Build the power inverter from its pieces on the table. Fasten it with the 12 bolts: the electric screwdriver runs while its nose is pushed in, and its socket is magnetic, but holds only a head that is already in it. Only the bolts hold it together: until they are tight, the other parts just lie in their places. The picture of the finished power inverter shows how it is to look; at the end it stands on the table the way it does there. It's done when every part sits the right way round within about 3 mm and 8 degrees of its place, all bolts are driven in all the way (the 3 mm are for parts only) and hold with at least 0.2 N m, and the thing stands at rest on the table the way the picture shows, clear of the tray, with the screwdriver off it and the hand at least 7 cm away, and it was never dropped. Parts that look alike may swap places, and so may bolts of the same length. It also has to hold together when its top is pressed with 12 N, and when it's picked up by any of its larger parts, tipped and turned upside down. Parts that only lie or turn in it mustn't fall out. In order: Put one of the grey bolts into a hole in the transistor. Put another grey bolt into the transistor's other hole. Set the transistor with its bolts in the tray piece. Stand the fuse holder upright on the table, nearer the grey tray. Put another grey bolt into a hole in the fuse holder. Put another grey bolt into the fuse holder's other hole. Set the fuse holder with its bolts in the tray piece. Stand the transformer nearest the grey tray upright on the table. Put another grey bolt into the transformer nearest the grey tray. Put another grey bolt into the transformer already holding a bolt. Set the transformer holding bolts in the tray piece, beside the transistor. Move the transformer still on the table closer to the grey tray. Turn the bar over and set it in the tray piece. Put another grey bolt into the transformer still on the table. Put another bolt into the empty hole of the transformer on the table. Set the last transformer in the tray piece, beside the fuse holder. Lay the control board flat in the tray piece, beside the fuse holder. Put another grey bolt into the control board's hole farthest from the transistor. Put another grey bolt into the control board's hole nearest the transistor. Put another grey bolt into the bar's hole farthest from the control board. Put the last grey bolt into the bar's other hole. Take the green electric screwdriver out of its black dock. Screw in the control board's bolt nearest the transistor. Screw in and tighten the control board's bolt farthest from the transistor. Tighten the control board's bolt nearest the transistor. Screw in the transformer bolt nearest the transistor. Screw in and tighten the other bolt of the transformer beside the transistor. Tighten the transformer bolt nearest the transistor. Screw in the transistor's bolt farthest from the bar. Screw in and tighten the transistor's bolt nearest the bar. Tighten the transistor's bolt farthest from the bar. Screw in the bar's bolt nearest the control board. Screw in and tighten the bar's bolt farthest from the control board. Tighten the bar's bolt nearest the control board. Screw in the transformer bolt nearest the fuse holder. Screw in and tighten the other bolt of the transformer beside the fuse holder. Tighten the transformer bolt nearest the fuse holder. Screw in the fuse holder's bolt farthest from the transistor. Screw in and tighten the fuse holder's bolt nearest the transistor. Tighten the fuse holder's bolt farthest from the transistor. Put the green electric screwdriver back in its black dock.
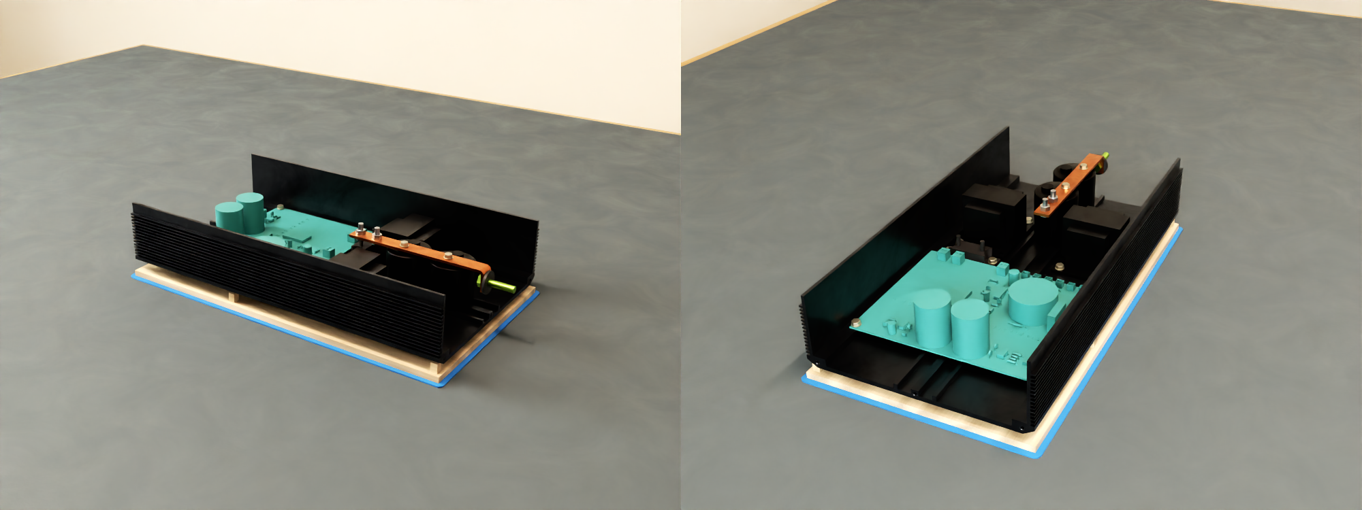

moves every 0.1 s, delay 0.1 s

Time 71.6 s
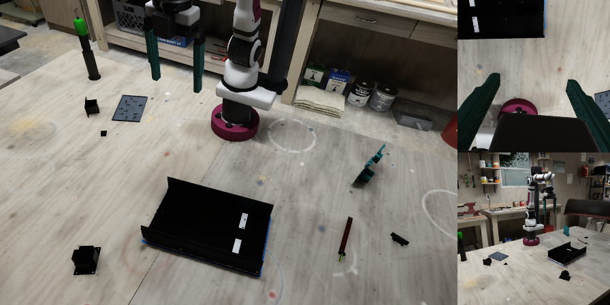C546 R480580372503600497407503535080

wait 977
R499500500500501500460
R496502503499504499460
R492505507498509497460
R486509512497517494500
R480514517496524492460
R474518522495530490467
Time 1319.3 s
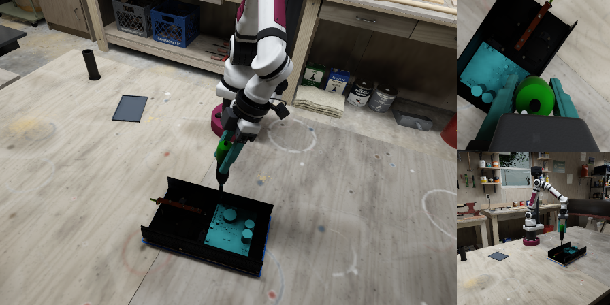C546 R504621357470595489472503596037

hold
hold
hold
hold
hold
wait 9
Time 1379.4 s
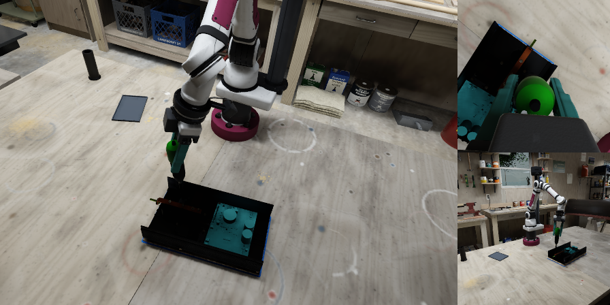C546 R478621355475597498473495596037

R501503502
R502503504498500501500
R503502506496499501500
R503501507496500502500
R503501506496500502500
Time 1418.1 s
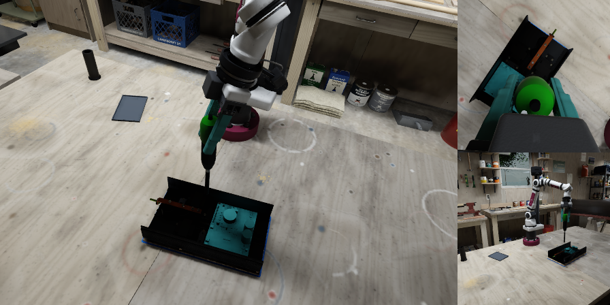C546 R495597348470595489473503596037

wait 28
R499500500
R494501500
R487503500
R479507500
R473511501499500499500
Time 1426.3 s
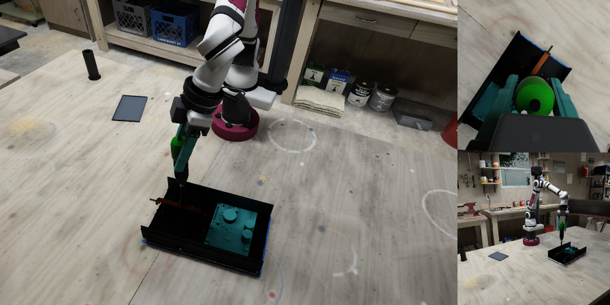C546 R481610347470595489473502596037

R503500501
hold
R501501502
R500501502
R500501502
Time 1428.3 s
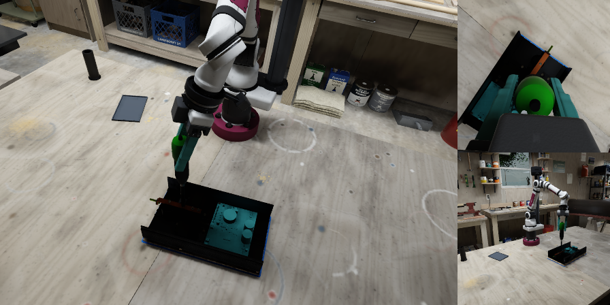C546 R481610348470595488473503596037

R500501500
R500502500
R500503500
R500504500
hold
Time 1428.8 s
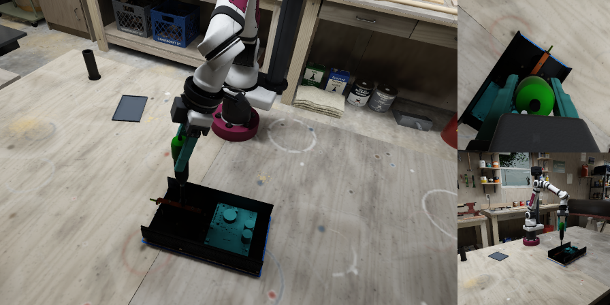C546 R481611348470595489473503596037

R500504500
hold
hold
hold
hold
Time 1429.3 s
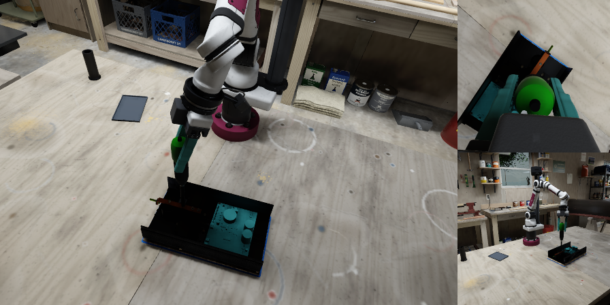C546 R481611348470595489473503596037

hold
hold
hold
hold
hold
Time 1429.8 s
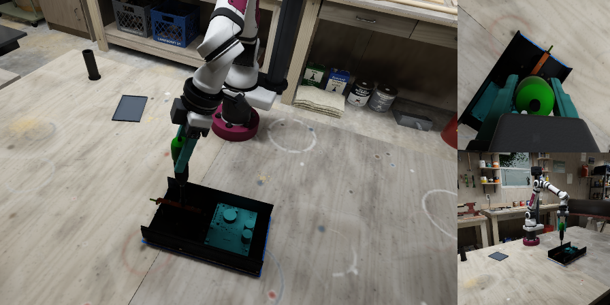C546 R481611348470595489473503596037

hold
hold
hold
hold
hold
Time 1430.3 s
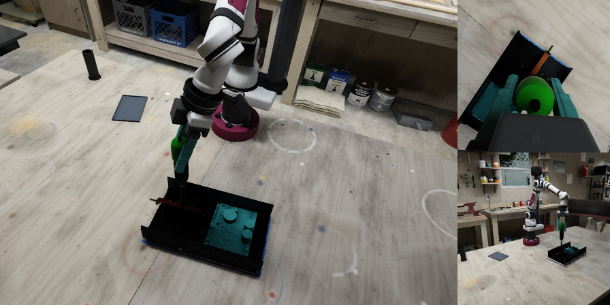C546 R481611348470595489473503596037

hold
hold
hold
hold
hold
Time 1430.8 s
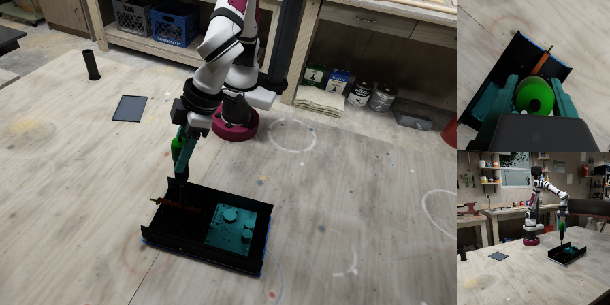C546 R481611348470595489473503596037

hold
hold
hold
hold
hold
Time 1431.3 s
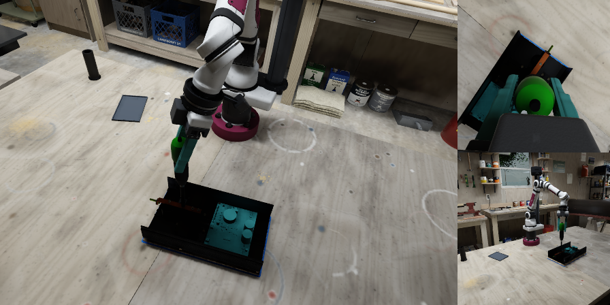C546 R481611348470595489473503596037

hold
hold
hold
hold
hold
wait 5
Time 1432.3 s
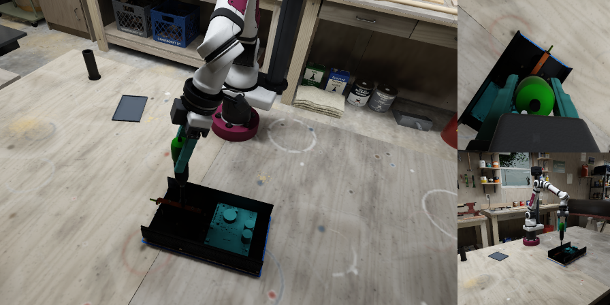C546 R481611348470595489473503596037

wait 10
R501501500
R501499500
R501498500
R500499500
R500498500
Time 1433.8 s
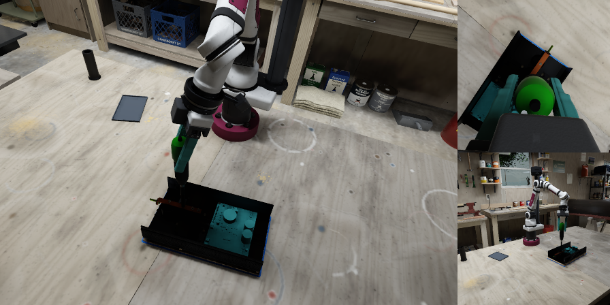C546 R481611348470595489473503596037

hold
hold
hold
hold
hold
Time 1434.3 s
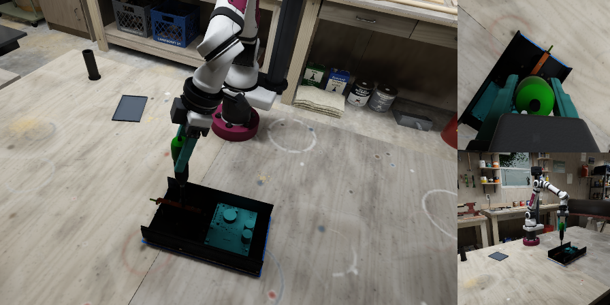C546 R481611348471595489473503596037

hold
hold
hold
hold
hold
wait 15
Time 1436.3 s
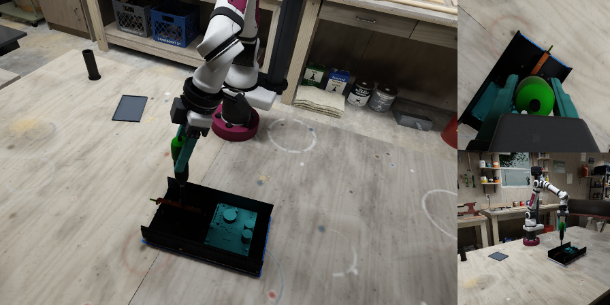C546 R481611348471595489473503596037

hold
hold
hold
hold
hold
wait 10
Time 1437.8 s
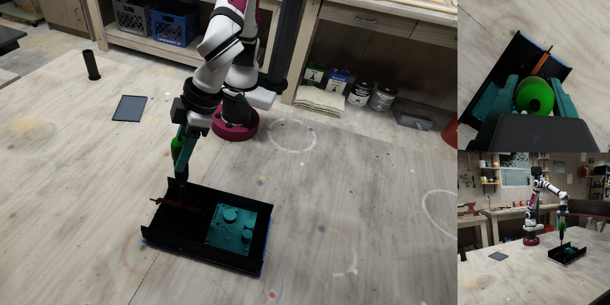C546 R481611348471595489473503596037

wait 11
R501497500
R501495500
R501493500
R501490500
R503484502
R506479503
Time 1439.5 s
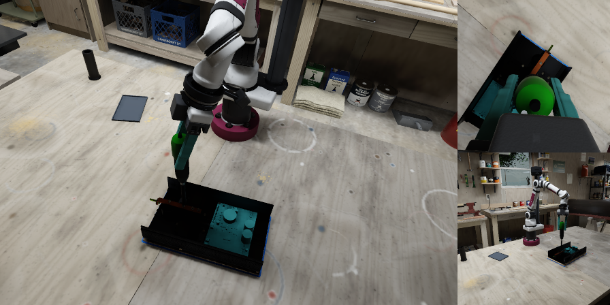C546 R482608348471595488473503596037

R508477504
R508479505
R507484505
R506489503
R504494501
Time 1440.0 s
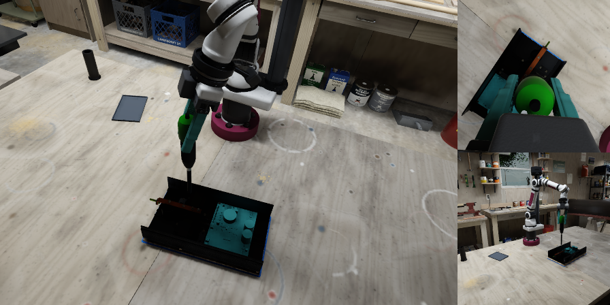C546 R486597350471595488473503596037

hold
hold
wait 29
R499500500
R494501501
R488503501
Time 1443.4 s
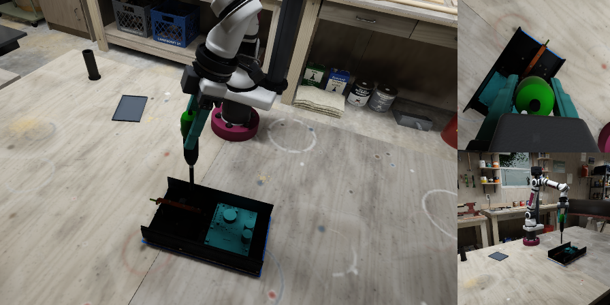C546 R486597350471595488473503596037

R480507501
R473511501499500500500
R473515504498500500500
R478516506496500500500
R486514508495500499500
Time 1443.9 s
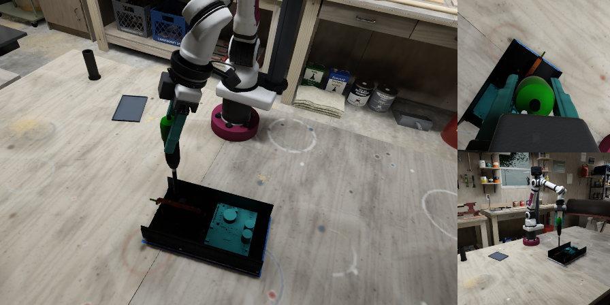C546 R474603351472595486473506596037

R494511508495500499500
R498508506
R499506503499500500500
R500504501
hold
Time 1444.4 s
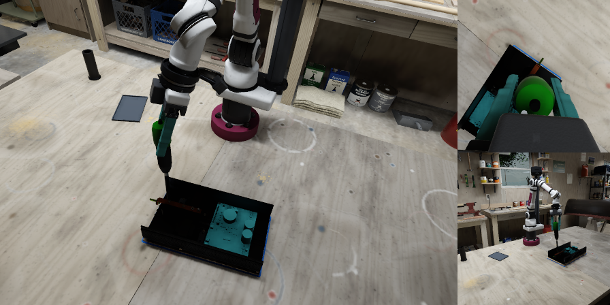C546 R471609354472594481473512595037

R500500500
hold
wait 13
R501500499
R501501499
R501501499
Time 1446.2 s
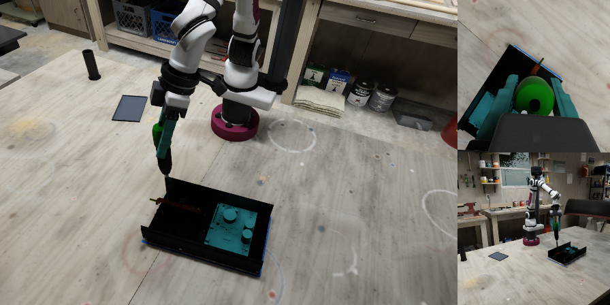C546 R471609354472594481473512595037

hold
R500501500
R500501500
R500502500
hold
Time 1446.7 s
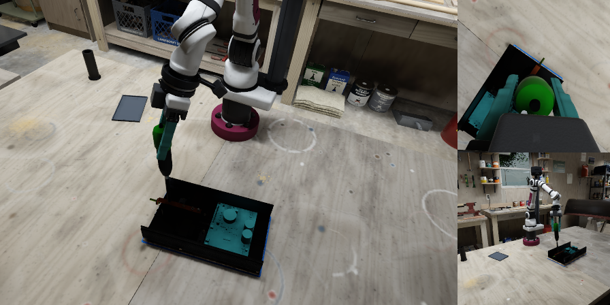C546 R471610354472594480473512595037

R500501500
R501502500
R501502498501500500500
R502502496503500500500
R502502494504500500500
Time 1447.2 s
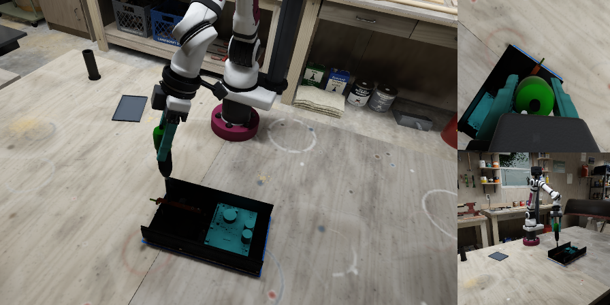C546 R472611353471594483473509596037

R502502494504500500500
R502501494504500500500
R502501495503500500500
R500501496502500500500
R500500497
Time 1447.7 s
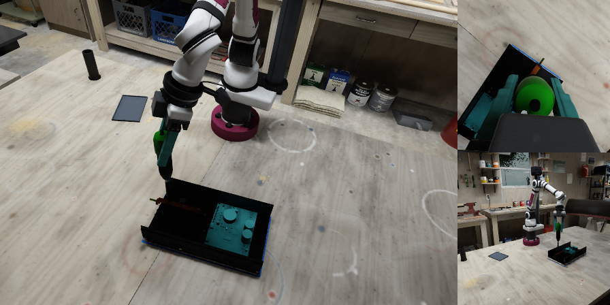C546 R472610350470595489473503596037

R501500498
hold
R502500500
R502500501
R501500502
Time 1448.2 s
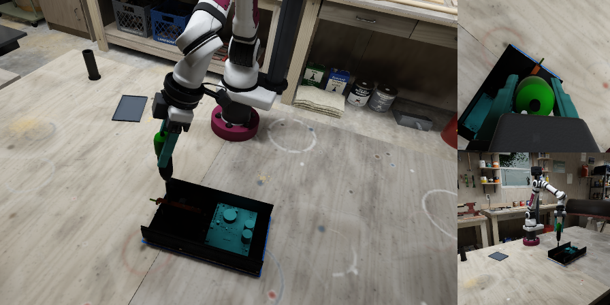C546 R473610350469595489472502596037

hold
R500500502
R499500502
R498500501
R498500500501500499500
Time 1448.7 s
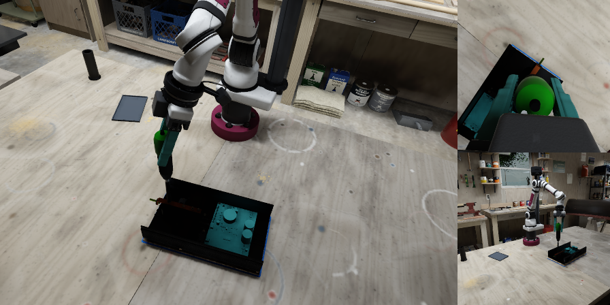C546 R472610350470595488473504596037

R499500499
R500500499
R500500498
R500500498
R501500498
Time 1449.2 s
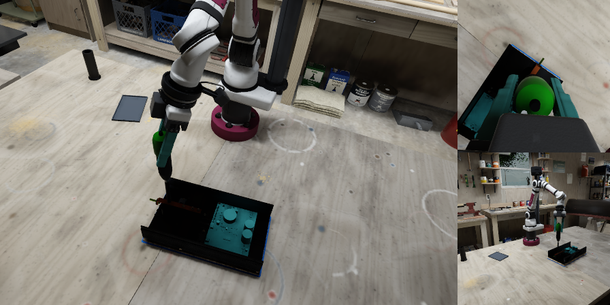C546 R472610350471595489473502596037

R502500499
R502500500
R502500501
R501500501
hold
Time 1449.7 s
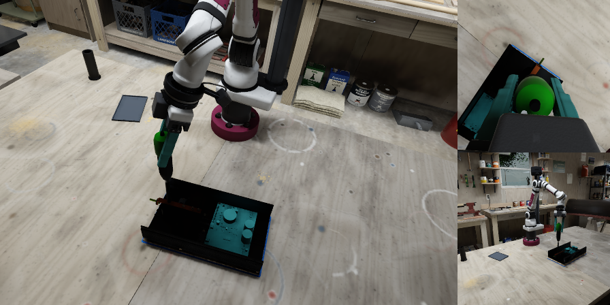C546 R473610350470595489472503596037

R500500500
R500500500
R500501500
R500502500
R500503500
R500503500
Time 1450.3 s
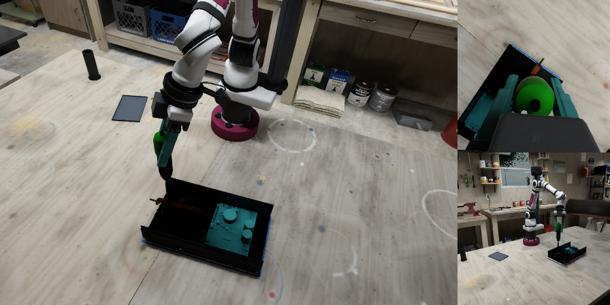C546 R472611350470595489472503596037

R500503500
R500504500
hold
hold
hold
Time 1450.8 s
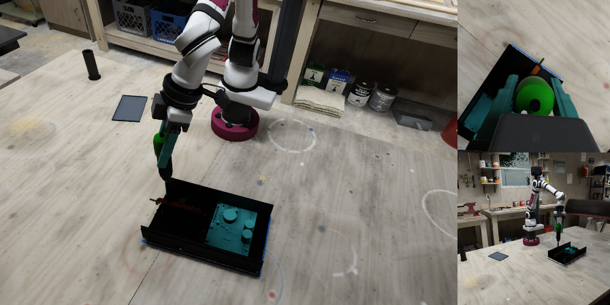C546 R472611350470595489472503596037

hold
hold
hold
hold
hold
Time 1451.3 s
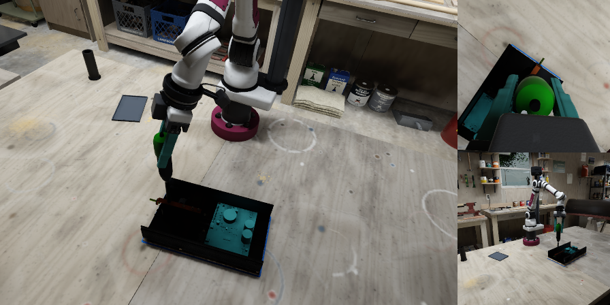C546 R472611350470595489472503596037

hold
hold
hold
hold
hold
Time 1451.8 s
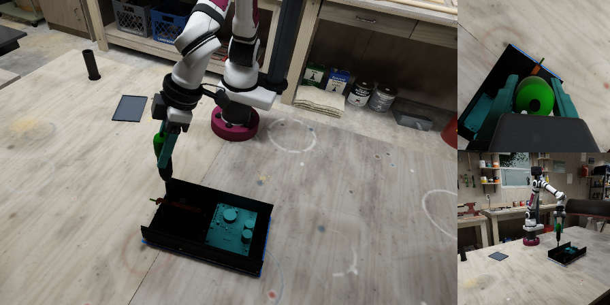C546 R472611350470595489472503596037

hold
hold
hold
hold
hold
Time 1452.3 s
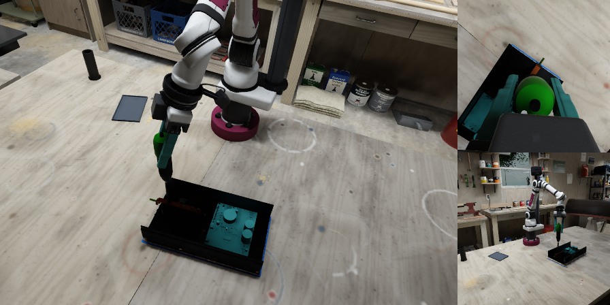C546 R472611350470595489472503596037

hold
hold
R500503500
R500504500
hold
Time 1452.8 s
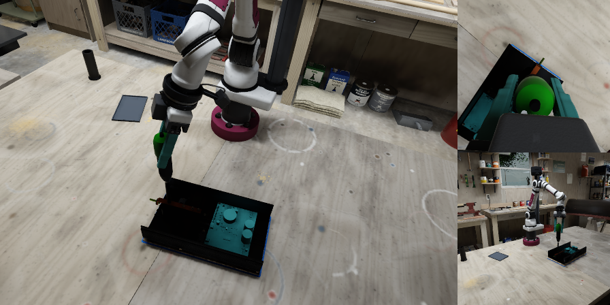C546 R472612350470595489472503596037

hold
hold
R500503500
hold
hold
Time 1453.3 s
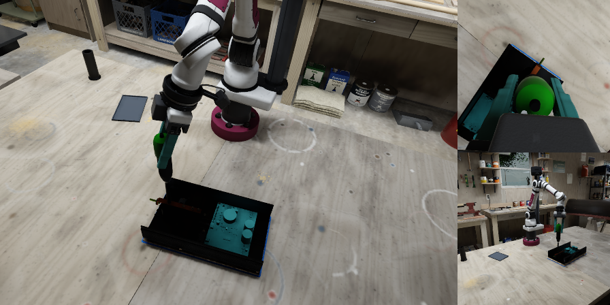C546 R472612350470595489472503596037

R501503500
hold
hold
R500503500
hold
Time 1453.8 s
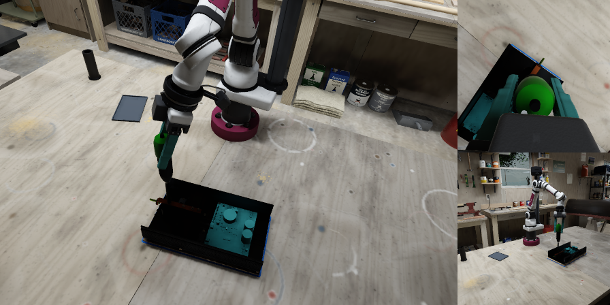C546 R472612350470595489472503596037

hold
R500503500
hold
hold
hold
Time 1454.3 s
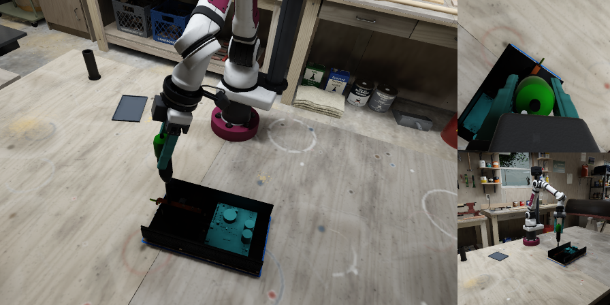C546 R472612350470595489472503596037

R500503500
hold
hold
hold
hold
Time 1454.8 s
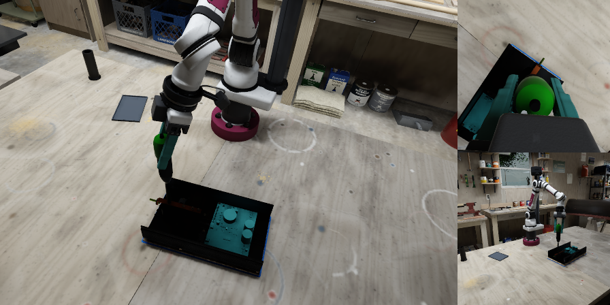C546 R472612350470595489472503596037

hold
hold
hold
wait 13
R500501500
R501497500
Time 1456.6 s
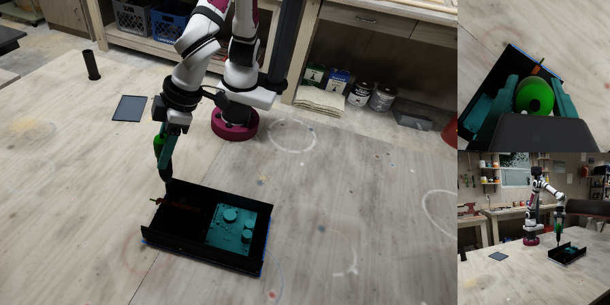C546 R472612350470595489472503596037

R502493500
R508490499
R515486497
R518490496
R518497496
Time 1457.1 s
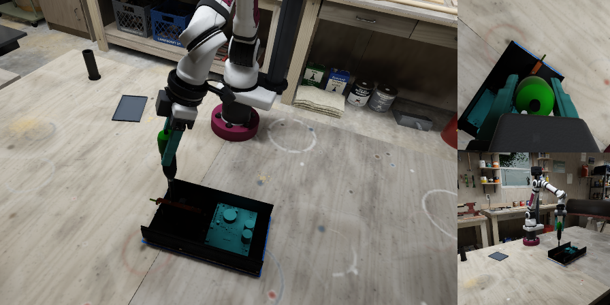C546 R476608349471595489473503596037

R513502497
R507505498
R502504499
R501502500
hold
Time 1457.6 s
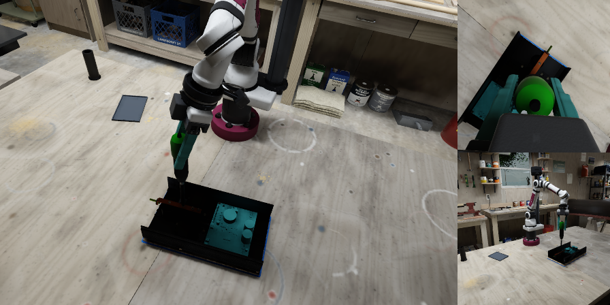C546 R481609348471595489472503596037

hold
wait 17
R500500500
R500501499
R500502499
hold
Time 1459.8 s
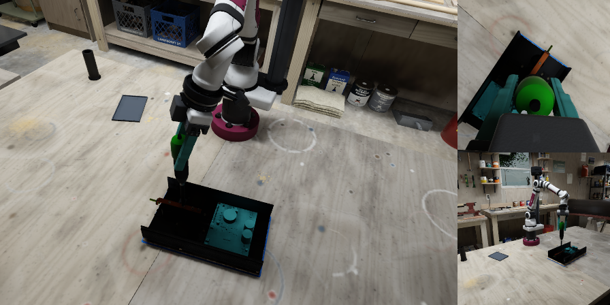C546 R481610348471595489473503596037

R500501500
R500501500
R500501500
R500502500
hold
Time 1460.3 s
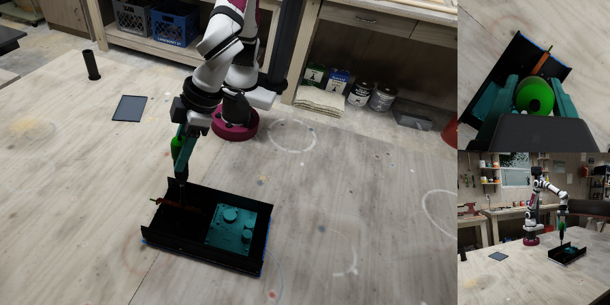C546 R481611348471595489472503596037

R500503500
R500503500
hold
hold
hold
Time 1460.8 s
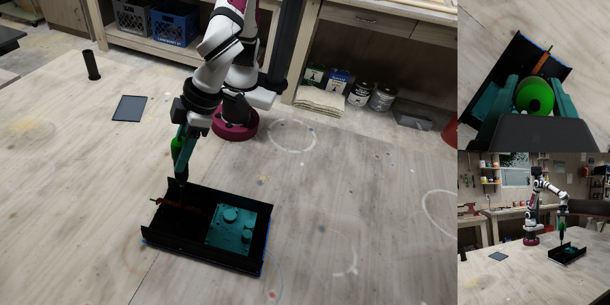C546 R481611348471595489472503596037

R500503500
R500504500
R500505500
hold
R500504500
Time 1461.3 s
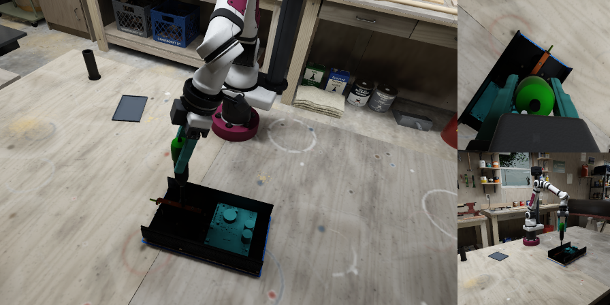C546 R481612347471595489472503596037

hold
hold
hold
hold
hold
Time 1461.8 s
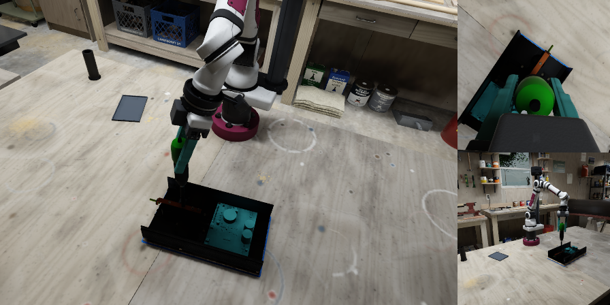C546 R481612347471595489472503596037

hold
hold
hold
hold
hold
